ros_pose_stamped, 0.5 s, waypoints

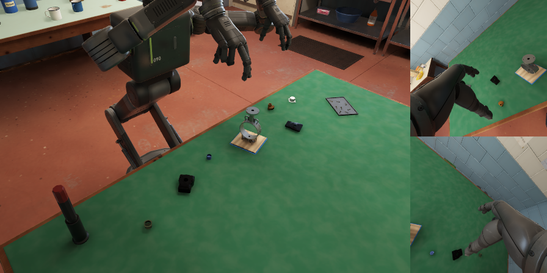R 547 -95 440, -1 0 -100, 100 0 -1, 96, tips 15 -12 123, 24 105 124, 6 106 125, -10 40 66, -21 39 60. L 386 319 345, 0 0 -100, -100 0 0, 96, tips 15 12 123, 24 -105 124, 6 -106 125, -10 -40 66, -21 -39 60. Base. Camera 1073 -669 835, -57 52 -64, 67 74 0
right_pose: {position: {x: 0.5467, y: -0.0949, z: 0.4397}, orientation: {x: -0.707, y: -0.707, z: 0.004, w: 0.001}}
right_gripper: {position: 0.0960}
right_thumb: {thumb_x: 0.0151, thumb_y: -0.0123, thumb_z: 0.1230}
right_index: {index_x: 0.0239, index_y: 0.1054, index_z: 0.1244}
right_middle: {middle_x: 0.0059, middle_y: 0.1062, middle_z: 0.1253}
right_ring: {ring_x: -0.0100, ring_y: 0.0400, ring_z: 0.0662}
right_little: {little_x: -0.0212, little_y: 0.0393, little_z: 0.0596}
left_pose: {position: {x: 0.3861, y: 0.3191, z: 0.3448}, orientation: {x: -0.708, y: 0.706, z: 0.001, w: 0.001}}
left_gripper: {position: 0.0960}
left_thumb: {thumb_x: 0.0150, thumb_y: 0.0123, thumb_z: 0.1230}
left_index: {index_x: 0.0239, index_y: -0.1054, index_z: 0.1244}
left_middle: {middle_x: 0.0059, middle_y: -0.1062, middle_z: 0.1253}
left_ring: {ring_x: -0.0100, ring_y: -0.0404, ring_z: 0.0657}
left_little: {little_x: -0.0212, little_y: -0.0393, little_z: 0.0596}
base: {forward: 0.0000, left: 0.0000, turn_left: 0.000}

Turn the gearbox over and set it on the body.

right_pose: {position: {x: 0.5404, y: -0.1094, z: 0.3997}, orientation: {x: -0.685, y: -0.707, z: -0.058, w: 0.165}}
right_gripper: {position: 0.0753}
right_thumb: {thumb_x: 0.0153, thumb_y: -0.0005, thumb_z: 0.1242}
right_index: {index_x: 0.0239, index_y: 0.0901, index_z: 0.1257}
right_middle: {middle_x: 0.0058, middle_y: 0.0938, middle_z: 0.1253}
right_ring: {ring_x: -0.0103, ring_y: 0.0399, ring_z: 0.0665}
right_little: {little_x: -0.0205, little_y: 0.0384, little_z: 0.0602}
left_pose: {position: {x: 0.3856, y: 0.3192, z: 0.3456}, orientation: {x: -0.708, y: 0.706, z: 0.000, w: -0.001}}
left_thumb: {thumb_x: 0.0150, thumb_y: 0.0120, thumb_z: 0.1231}
left_index: {index_x: 0.0236, index_y: -0.1055, index_z: 0.1243}
left_middle: {middle_x: 0.0055, middle_y: -0.1062, middle_z: 0.1253}
left_ring: {ring_x: -0.0100, ring_y: -0.0402, ring_z: 0.0666}
left_little: {little_x: -0.0210, little_y: -0.0385, little_z: 0.0599}
